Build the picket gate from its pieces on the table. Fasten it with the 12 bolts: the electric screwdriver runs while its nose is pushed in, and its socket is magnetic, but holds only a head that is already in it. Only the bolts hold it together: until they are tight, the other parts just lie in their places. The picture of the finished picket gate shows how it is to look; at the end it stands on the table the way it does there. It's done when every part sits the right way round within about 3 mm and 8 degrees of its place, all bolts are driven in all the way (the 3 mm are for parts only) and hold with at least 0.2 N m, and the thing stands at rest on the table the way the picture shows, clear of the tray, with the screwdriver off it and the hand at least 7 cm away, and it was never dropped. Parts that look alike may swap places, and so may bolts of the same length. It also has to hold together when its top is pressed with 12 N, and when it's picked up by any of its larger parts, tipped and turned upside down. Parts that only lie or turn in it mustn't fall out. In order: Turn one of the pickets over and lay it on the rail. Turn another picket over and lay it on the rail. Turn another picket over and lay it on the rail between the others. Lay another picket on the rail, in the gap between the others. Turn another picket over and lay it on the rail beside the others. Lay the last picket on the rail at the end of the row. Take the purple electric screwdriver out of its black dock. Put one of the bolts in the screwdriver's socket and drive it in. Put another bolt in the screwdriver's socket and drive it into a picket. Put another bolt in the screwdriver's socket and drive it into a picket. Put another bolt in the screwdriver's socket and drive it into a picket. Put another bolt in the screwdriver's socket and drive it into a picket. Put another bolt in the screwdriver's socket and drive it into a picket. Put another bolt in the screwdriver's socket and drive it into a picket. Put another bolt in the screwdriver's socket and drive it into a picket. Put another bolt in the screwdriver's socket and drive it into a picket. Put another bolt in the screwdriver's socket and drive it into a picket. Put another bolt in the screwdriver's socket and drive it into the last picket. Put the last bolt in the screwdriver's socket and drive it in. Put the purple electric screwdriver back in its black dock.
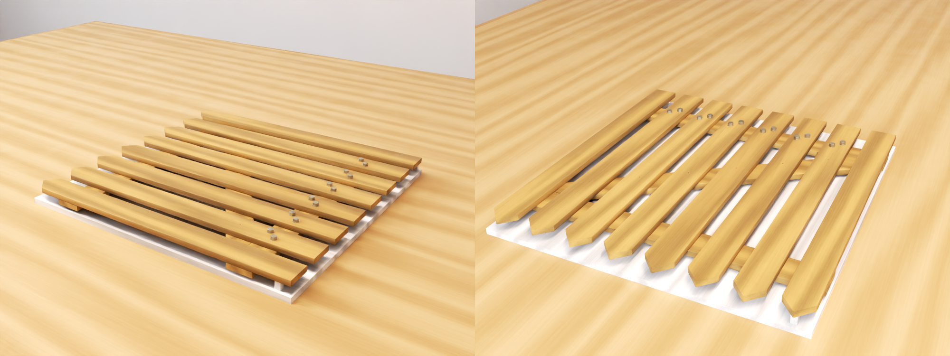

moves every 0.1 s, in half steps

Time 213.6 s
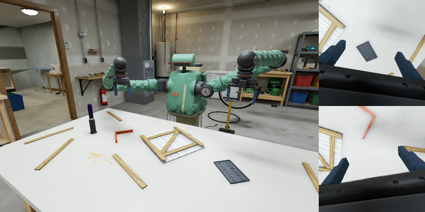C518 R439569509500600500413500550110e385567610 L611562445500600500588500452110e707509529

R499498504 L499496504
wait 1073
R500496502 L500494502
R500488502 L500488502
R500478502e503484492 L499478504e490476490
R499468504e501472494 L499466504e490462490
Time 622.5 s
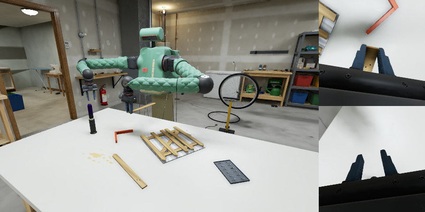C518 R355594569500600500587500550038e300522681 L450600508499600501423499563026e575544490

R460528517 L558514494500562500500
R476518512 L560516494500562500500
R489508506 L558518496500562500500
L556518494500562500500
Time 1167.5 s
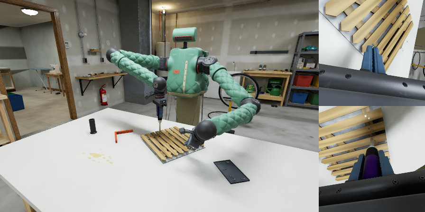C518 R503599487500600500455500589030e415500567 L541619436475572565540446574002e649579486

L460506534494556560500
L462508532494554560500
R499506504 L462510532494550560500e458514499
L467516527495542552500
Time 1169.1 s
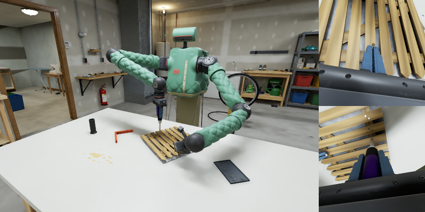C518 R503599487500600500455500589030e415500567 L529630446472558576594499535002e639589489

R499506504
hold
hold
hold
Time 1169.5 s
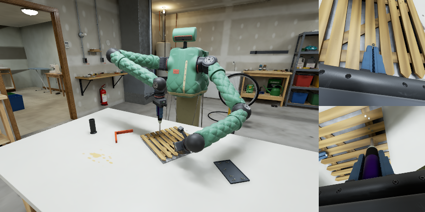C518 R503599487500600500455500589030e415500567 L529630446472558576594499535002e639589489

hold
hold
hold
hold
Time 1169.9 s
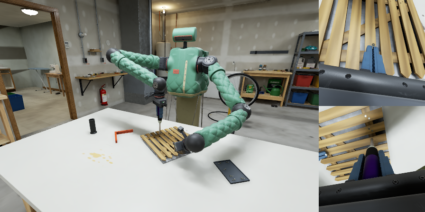C518 R503599487500600500454500589030e415500567 L529630446472558576594499535002e639589489

hold
hold
hold
R499502504
R499498504
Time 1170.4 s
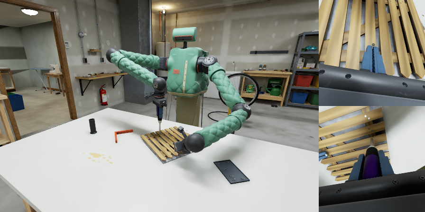C518 R503599487500600500455500589030e415500567 L529630446472558576594499535002e639589489

R499498504
R499498504
R499498504
R500498502
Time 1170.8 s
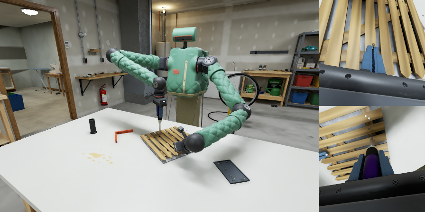C518 R503599487500600500455500589030e415500567 L529630446472558576594499535002e639589489

hold
hold
R499498504
hold
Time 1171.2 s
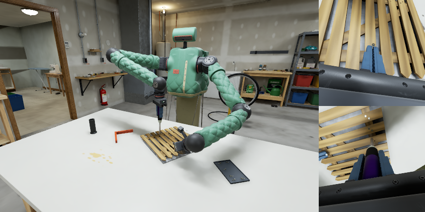C518 R503599487500600500455500589030e415500567 L529630446472558576594499535002e639589489

hold
hold
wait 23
R500498502500498500500
hold
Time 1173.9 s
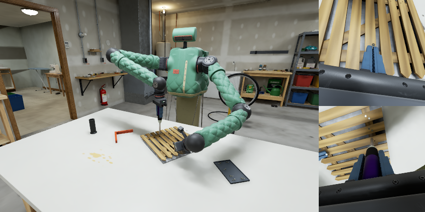C518 R503599487500600500455500589030e415500567 L529630446472558576594499535002e639589489

R500496502500496500500
R500494502
R499490504500496500500
R499486504
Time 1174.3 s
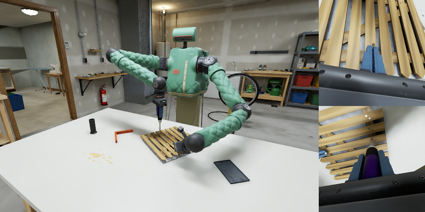C518 R503598487500600500453500588030e415500567 L529630446472558576594499535002e639589489

R499484504
R500488502
hold
hold
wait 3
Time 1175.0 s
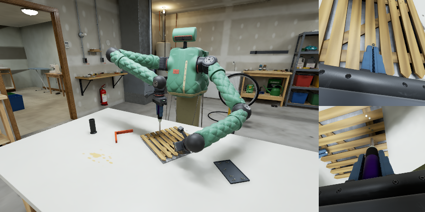C518 R503597487500600500452500588030e415499568 L529630446472558576594499535002e639589489

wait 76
R499492504 L501498504
R502486502 L501494504
R514476502 L501484504
R528466505498500500500 L503470507500498500500
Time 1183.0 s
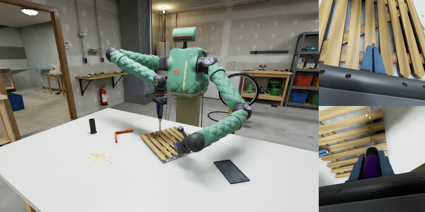C518 R504596487500600500452500588030e415498567 L529629446472558576594499535002e640589489

R546454506 L510458512502496502500e511492496
R560448506 L521456522503492505500
R574446507e545482465 L537456535507484507500
R584446507500502498500 L550458549512478512500
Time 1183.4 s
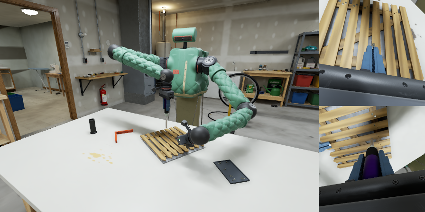C518 R516585487500600499452500588030e422492563 L534620450465556576591501541002e650588490

R590450508 L561462559514476515500
R590454508e560484458 L566464564516474515500
R588458507500502500500 L568468567518472515500
R592462506 L571476567518472515500
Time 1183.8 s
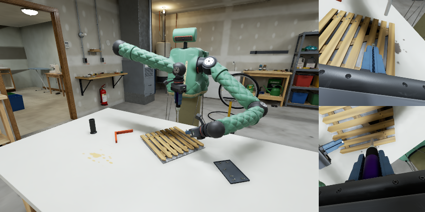C518 R536576488500600500454500589030e433486556 L547613463446543572581505558002e676589502

R594468506 L571482567518472515500
R594472506 L571488567520474516500e607480572
R598476507500502498500 L573494568520474516500e608462570
R598482507 L572498565520474516500e602432556
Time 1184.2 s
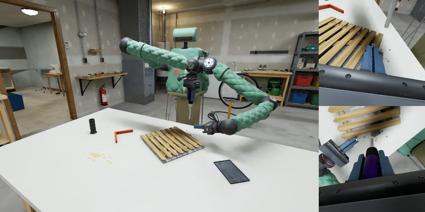C518 R556571489500600500454500589030e448484548 L562611477429528565568505573002e701583518

R594490506498502500500 L570506563520476516500e593424551
R584496507 L567510558518478515500
R566502505 L556512550516480513500
R548506506 L546508540512484510500
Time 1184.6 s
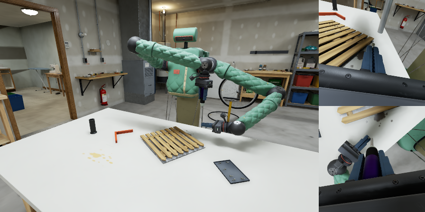C518 R575571490500600500455500589030e462484541 L576613489417512554554501584002e720567529

R528508505 L529504529509490508500
R511508504 L515500519505496505500
R502504502 L507500509502498502500
hold
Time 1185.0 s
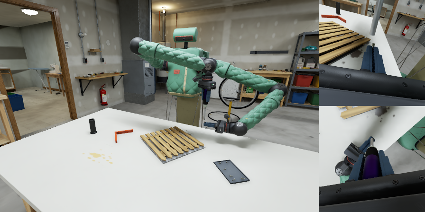C518 R579573490501600499455501589030e465485539 L581614493414506550550499587002e724563533

R499496504
hold
hold
hold
hold
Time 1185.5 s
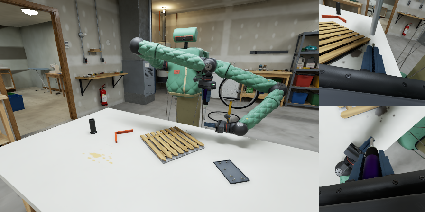C518 R579573490501600499455501589030e465485539 L581614493413506550550499587002e724563533

hold
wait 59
R501500504
R505504507
R507508509
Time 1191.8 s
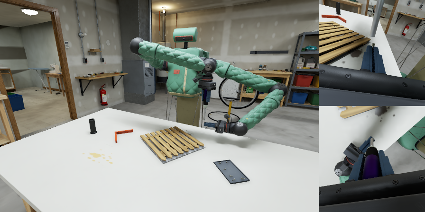C518 R579574491501600499455501589030e466486539 L581614493413506550550499587002e724563533

R507512509
R505512509e514512490
R501508506
R499504504
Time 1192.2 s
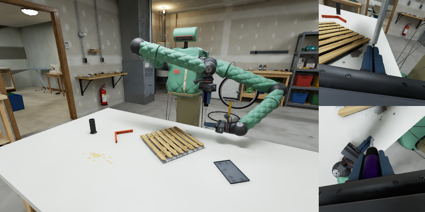C518 R580577492501600499455501589030e467486538 L581614493413506550550499587002e724562533

R500506502
R500506502
R499506504
R497508504 L499492504
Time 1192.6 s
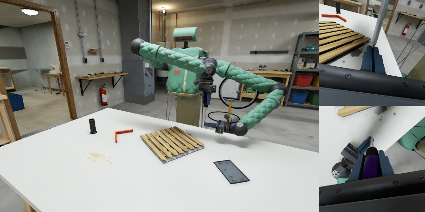C518 R580578492500600499455501589030e467487538 L581615493413506550550499587002e724562533

R497508504 L499492504
R499508504
R499504504500502500500 L500492502502500502506
hold
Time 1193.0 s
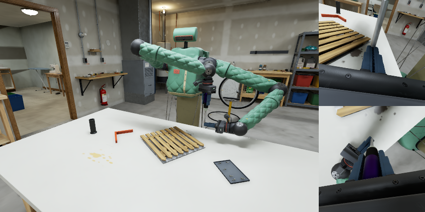C518 R580579492501600499455501590030e467488538 L581614493414506550550499587002e724562533

hold
hold
hold
hold
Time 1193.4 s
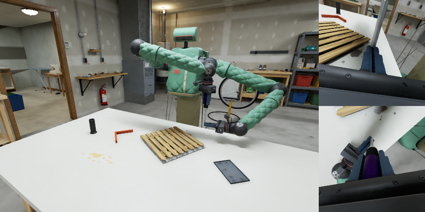C518 R580579492501600500456501590030e467488538 L581614493413506550550499587003e724562533

R499502504
hold
hold
hold
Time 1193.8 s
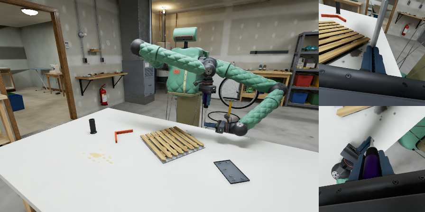C518 R580579492501600500456501590030e467488538 L581614493414506550550499587003e724562533

hold
hold
hold
hold
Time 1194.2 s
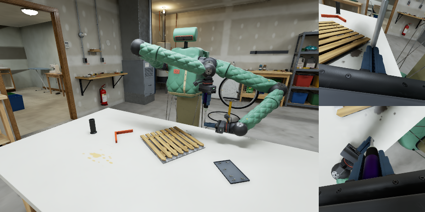C518 R580579492501600500456501590030e467488538 L581614493414506550550499587003e724562533

hold
hold
hold
hold
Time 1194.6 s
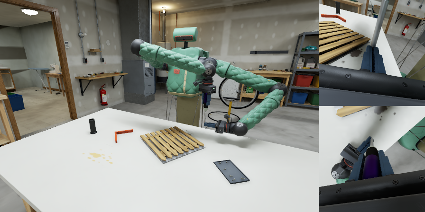C518 R580579492501600500456501590030e467488538 L581614493414506550550499587003e724562533

hold
hold
hold
hold
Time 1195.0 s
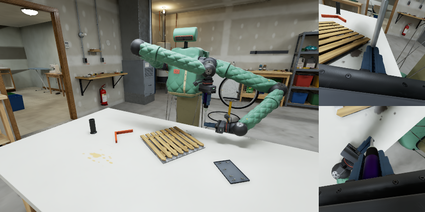C518 R580579492501600500456501590029e467488538 L581614493414506550550499587003e724562533

hold
hold
hold
hold
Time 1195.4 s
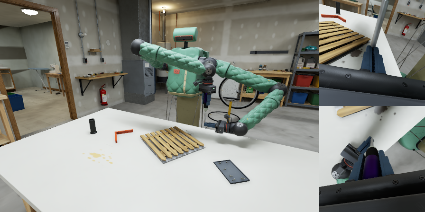C518 R580579492500600499456501590030e467487538 L581614493414506550550499587003e724562533

hold
hold
hold
L499494504
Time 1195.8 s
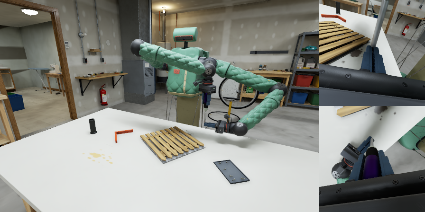C518 R580579492501600500456501590029e467488538 L581614493414506550550499587003e724562533

hold
hold
hold
hold
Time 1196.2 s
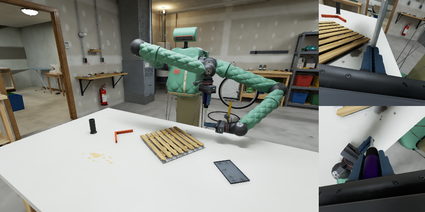C518 R580579492501600500456501590030e467488538 L581614493414506550550499587003e724562533

hold
hold
hold
hold
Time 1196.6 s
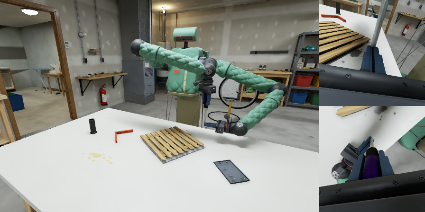C518 R580579492501600500456501590030e467488538 L581614493414506550550499587002e724562533

hold
hold
hold
hold
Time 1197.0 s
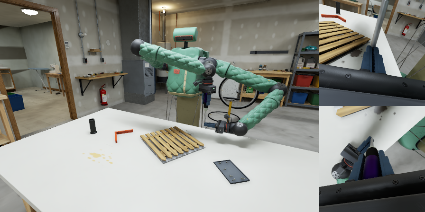C518 R580579492501600500456501590029e467488538 L581614493414506550550499587003e724562533

hold
hold
hold
hold
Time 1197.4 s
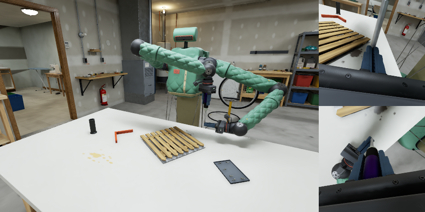C518 R580579492501600500456500590030e467488538 L581614493413506550550499587003e724562533

hold
hold
hold
hold
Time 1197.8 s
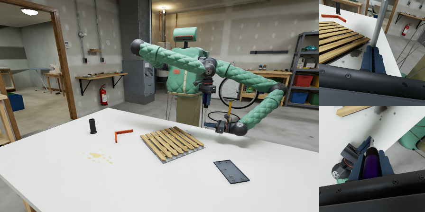C518 R580579492501600500456500590030e467488538 L581614493413506550550499587003e724562533

L500494502
hold
hold
hold
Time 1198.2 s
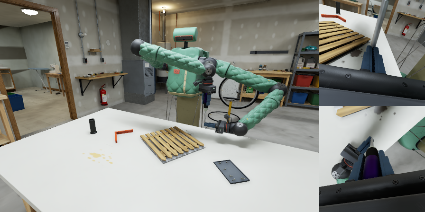C518 R580579492501600500456501590030e467488538 L581614493414506550550499587002e724562533

hold
hold
hold
hold
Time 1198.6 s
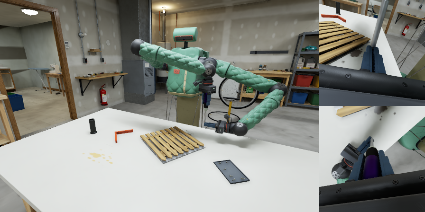C518 R580579492501600500456501590030e467488538 L581614493414506550550499587003e724562533

hold
hold
hold
hold
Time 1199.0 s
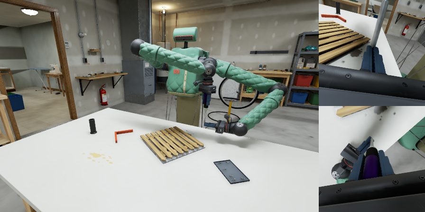C518 R580579492501600500456500590030e467488538 L581614493414506550550499587002e724562533

hold
hold
hold
hold
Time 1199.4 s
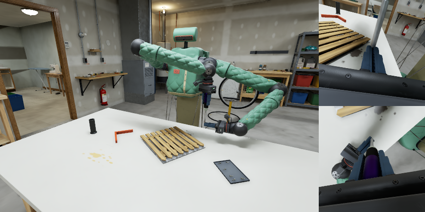C518 R580579492501600499456501590030e467488538 L581614493414506550550499587003e724562533

hold
hold
hold
hold
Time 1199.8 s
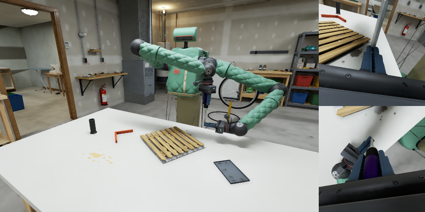C518 R580579492501600500456501590030e467488538 L581614493414506550550499587003e724562533

hold
hold
hold
L500494502500500500514
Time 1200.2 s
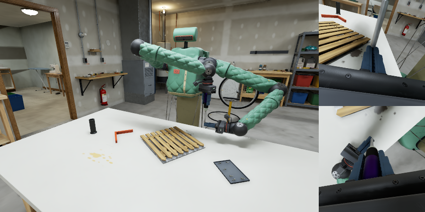C518 R580579492501600500456501590030e467488538 L581614493414506550550499587003e724562533

L500494502500500500506
hold
L499496504500500502496
L499496504500500502497
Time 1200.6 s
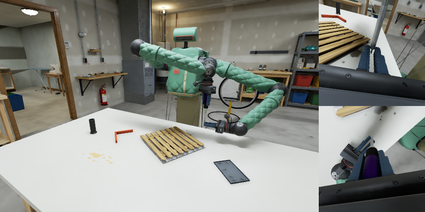C518 R580580492501600500456501590030e467488538 L581614493414506550550499587010e724562533

R500494502
R500490502 L500496502500498500497
R499480504 L502498500500498500497
R497472504 L506496499500500500500
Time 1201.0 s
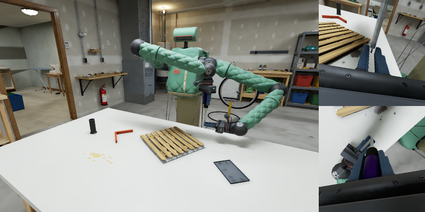C518 R580579492501600500456501590029e467487538 L581614493413506549549499587010e724562533

R493468503 L512494492500500498497
R487466502 L515494484499500494500
R471468503 L516492468498500487500
R453472502 L515490452498500479500
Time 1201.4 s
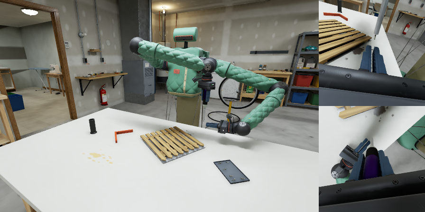C518 R578573492501600500456501590030e464484540 L584614490413508549549498587005e724559532

R429480500 L508488432495498469504
R413488501e441502526 L505488416493496458500
R403496499 L500488407492494454500
R400500501 L501490401490492452500
